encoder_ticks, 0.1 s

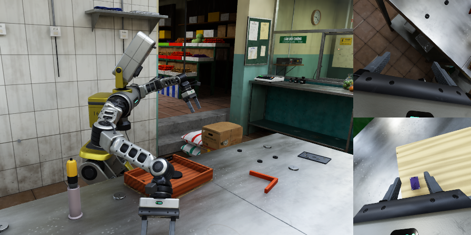R joints 59 84 -69 52 -126 61 71, 328 -826 72, 1 -67 -74, -100 -1 -1, 61. L joints 100 71 -81 124 -93 78 33, 439 249 209, 47 -17 -87, -35 -94 0, 110. Torso joints 302. Base. Camera 403 -1458 587, -5 97 -25, 100 5 2
2720,3003,1257,2642,613,2737,2857,61,3184,2861,1127,3453,988,2939,2427,110,302,0,0,2048

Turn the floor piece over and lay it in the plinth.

2720,3003,1257,2642,613,2737,2857,47,3184,2861,1127,3453,988,2939,2427,110,302,0,0,2048
